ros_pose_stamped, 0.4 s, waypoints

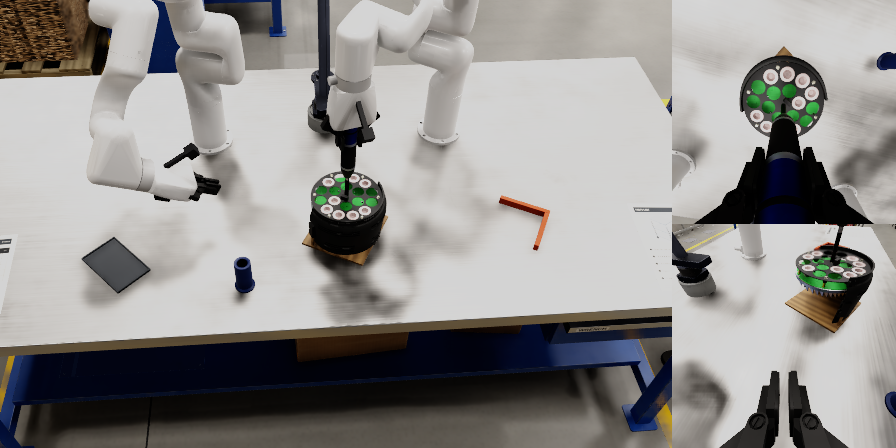R 386 -307 147, -22 83 -51, 97 26 0, 8. L 417 25 312, 1 -1 -100, 26 -97 1, 34. Camera 1558 -116 1337, -65 7 -75, 8 100 2
right_pose: {position: {x: 0.3858, y: -0.3067, z: 0.1465}, orientation: {x: -0.529, y: -0.688, z: -0.302, w: 0.395}}
right_gripper: {position: 0.0080}
left_pose: {position: {x: 0.4171, y: 0.0247, z: 0.3122}, orientation: {x: 0.991, y: 0.132, z: 0.003, w: 0.006}}
left_gripper: {position: 0.0343}

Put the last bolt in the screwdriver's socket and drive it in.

right_pose: {position: {x: 0.3858, y: -0.3068, z: 0.1465}, orientation: {x: -0.529, y: -0.687, z: -0.302, w: 0.395}}
right_gripper: {position: 0.0090}
left_pose: {position: {x: 0.4162, y: 0.0257, z: 0.3048}, orientation: {x: 0.991, y: 0.132, z: 0.001, w: 0.003}}
left_gripper: {position: 0.0000}
